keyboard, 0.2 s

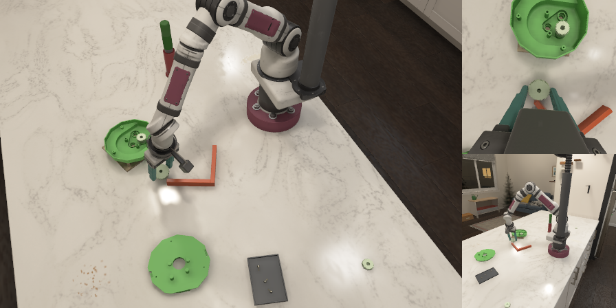R -197 905 634, -18 97 19, 70 -1 71, 46. Camera 943, -1 80 61, 100 1 0

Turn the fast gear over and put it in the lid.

> d1 x10
